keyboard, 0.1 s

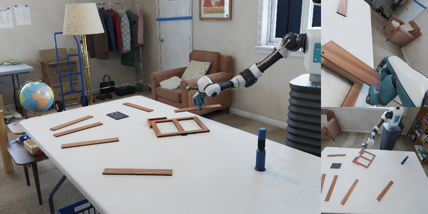R 216 633 1986, 0 100 0, -18 0 98, 25, tips 17 20 107, 17 74 107, 6 45 63, -10 43 56, -22 42 51. Base. Camera 692, -1 29 96, 100 4 0

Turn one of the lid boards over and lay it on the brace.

> a1 f1 x15 B 14 -14 0.0
